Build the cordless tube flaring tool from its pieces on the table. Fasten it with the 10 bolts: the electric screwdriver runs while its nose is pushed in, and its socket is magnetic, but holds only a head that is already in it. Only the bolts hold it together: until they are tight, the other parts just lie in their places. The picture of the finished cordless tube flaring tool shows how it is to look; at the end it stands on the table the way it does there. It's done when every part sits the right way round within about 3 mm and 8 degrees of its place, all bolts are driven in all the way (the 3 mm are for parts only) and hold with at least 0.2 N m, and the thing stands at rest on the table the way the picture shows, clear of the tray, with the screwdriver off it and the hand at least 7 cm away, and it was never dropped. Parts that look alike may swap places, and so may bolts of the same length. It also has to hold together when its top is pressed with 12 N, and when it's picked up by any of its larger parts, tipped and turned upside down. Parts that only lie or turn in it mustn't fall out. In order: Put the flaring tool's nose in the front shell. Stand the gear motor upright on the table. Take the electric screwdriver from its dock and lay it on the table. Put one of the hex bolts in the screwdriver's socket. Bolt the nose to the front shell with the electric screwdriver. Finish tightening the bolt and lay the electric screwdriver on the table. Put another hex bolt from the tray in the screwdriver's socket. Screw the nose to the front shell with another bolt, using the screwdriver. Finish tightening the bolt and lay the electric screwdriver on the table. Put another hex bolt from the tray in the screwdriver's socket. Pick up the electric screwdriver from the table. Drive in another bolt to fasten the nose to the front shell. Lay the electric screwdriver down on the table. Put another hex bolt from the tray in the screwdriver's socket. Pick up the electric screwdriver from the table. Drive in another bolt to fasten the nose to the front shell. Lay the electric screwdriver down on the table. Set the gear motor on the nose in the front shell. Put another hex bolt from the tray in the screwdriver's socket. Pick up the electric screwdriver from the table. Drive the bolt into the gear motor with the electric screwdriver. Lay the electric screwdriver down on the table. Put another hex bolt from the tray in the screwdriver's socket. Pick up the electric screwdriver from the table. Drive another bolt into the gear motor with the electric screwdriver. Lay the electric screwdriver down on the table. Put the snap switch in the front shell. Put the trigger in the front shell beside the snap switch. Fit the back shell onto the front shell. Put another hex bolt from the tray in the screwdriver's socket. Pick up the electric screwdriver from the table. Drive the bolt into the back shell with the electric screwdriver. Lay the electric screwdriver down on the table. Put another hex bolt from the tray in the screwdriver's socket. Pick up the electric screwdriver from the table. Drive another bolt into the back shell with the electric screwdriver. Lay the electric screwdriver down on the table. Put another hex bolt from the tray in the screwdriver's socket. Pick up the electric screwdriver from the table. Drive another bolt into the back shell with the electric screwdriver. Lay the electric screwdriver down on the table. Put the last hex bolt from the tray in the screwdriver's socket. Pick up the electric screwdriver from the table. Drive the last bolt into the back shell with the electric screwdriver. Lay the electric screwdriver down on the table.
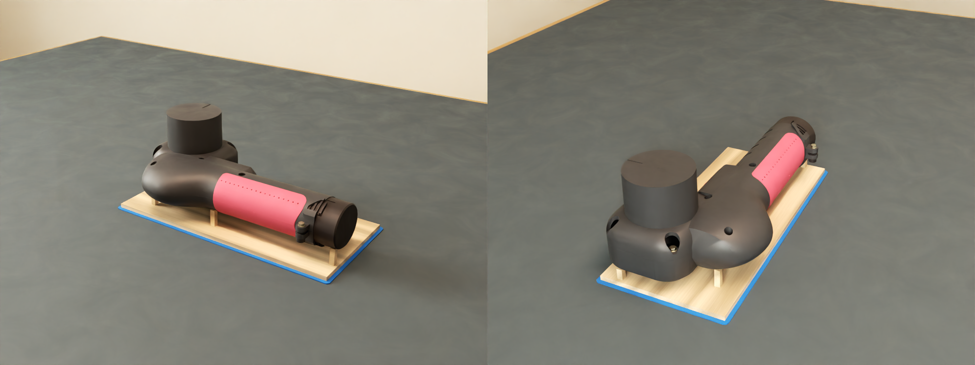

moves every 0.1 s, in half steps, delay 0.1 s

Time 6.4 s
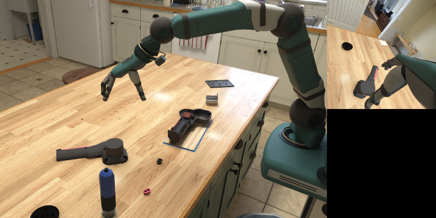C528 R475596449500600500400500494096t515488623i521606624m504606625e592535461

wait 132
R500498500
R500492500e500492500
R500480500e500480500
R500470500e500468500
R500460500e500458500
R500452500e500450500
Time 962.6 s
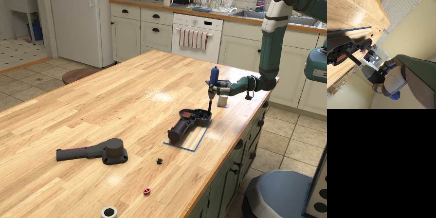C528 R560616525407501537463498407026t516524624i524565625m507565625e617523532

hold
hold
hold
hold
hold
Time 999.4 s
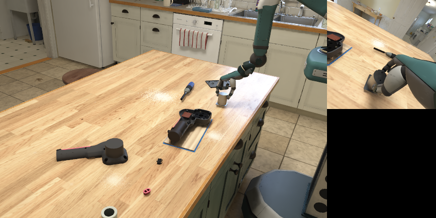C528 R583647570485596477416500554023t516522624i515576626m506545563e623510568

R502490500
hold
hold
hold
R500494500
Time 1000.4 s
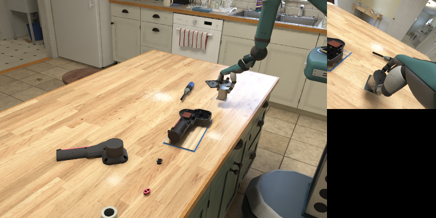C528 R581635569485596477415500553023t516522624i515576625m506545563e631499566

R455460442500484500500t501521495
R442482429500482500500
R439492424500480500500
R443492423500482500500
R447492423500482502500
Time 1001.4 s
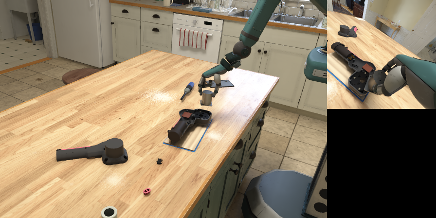C528 R555630534493596474403500526023t515522624i515576625m506545563e628501548

R472520455500492502500
R488524477
R499520492
R502510498
R502502500500500500500
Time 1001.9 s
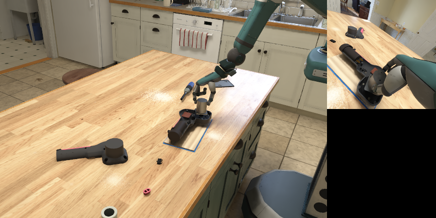C528 R550636526494596473402500521023t516522624i515576625m506545563e623509543

hold
hold
hold
Rt501521494
hold
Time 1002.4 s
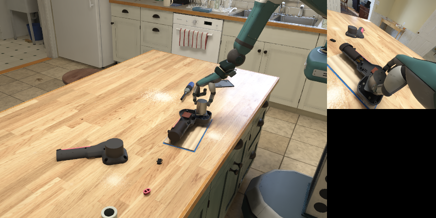C528 R550637526494596473402500521023t516522624i515576625m506545563e623509543

hold
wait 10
Rt503521494
hold
hold
hold
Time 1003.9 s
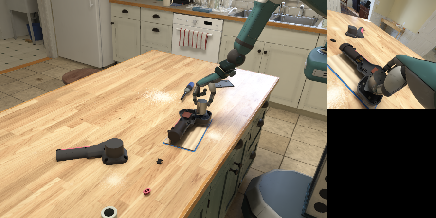C528 R550637526494596473402500521023t515522624i515576625m506545563e623509543

hold
hold
hold
hold
hold
hold
hold
hold
hold
hold
hold
hold
hold
hold
hold
hold
hold
hold
hold
hold
hold
Rt502521495
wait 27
R502498500t502520495i502480496
R504506500i502481496
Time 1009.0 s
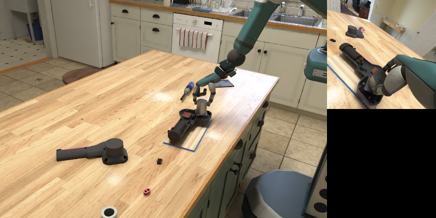C528 R550637526494596473402500521023t515522624i515576625m506545563e623509543

R504510500500498500500t502519495
R502510498
R502506498
hold
R502498502500500500500
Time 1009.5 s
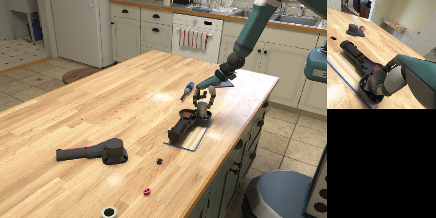C528 R551640526495596474402500520023t515522624i514576625m506545563e621511543

hold
R500496502
R498496500i503482496
hold
R500496496
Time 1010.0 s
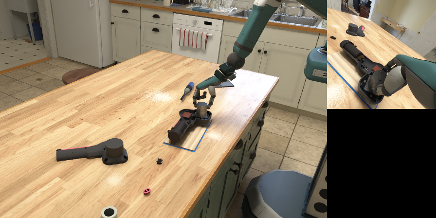C528 R551640526495596474402500520023t516522624i515576625m506545563e621511543

R502496496
R504496498
R504496500
R504496502
R502496502
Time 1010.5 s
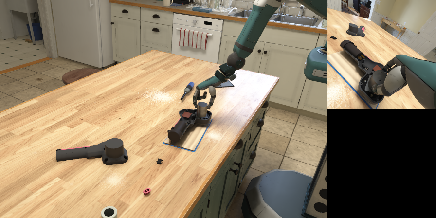C528 R551640526495596474402500520023t515522624i515576625m506545563e621511543

R498498502
R496498500
R498498498t502518495
hold
R500500500
R502500500
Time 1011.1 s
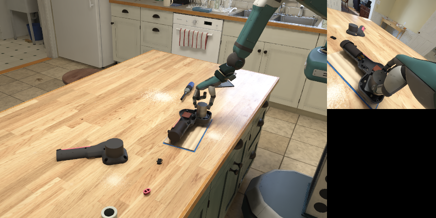C528 R551641526495596474402500520024t515521624i516575625m506545563e621512543

Ri501483497
Rt502519496
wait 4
R500500500502498500500t502516496i502484497
R500500500504494498500t502515497i502486498
R500500500506492499500t502513497i502487498
R498502498508490499500
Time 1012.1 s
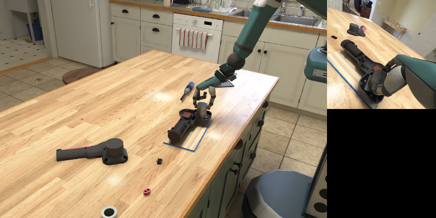C528 R551641526495597475402500518023t516522624i515576625m506545563e621512543

Rt500512498i501488498
R500502500496506500500i501489498
R502502500488514501500t499512498
R502502502488514501500t499512498i501490499
R502502502490512501500
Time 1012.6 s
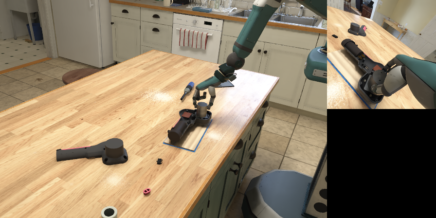C528 R551641526495597475402500519024t516521624i515576625m506545563e621512543

R502502502490512503500t501511498
Rt502511498
R500500500504496498500
R500500500510488497500t503511498
R500500500508490497500
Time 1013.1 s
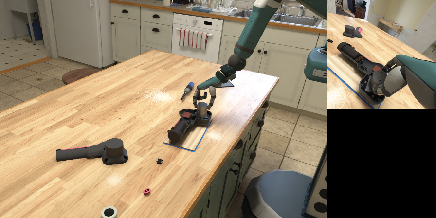C528 R551641526493596471403500523024t514521624i515576626m506545563e621512543

hold
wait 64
R500504500t501510498i501490498
Rt500504499i500496499
R500504500500500500500t500499500i500501500
Rt500497500i500503500
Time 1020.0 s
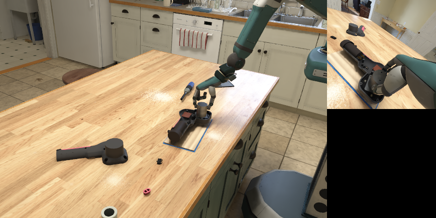C528 R551641526495596474402500520024t516521624i515576625m506545563e621512543

Rt500496500i500504500
Rt500486500i500511500m500499504
Rt500488500i500508500m500500506
Ri500505500m500500506
Rt500497500m500500506
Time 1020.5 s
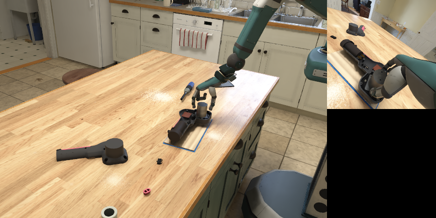C528 R551641526495596474402500520042t515509624i515587625m506544567e621512543

Ri500499500m500499505
Rm500499504
hold
hold
R500482502
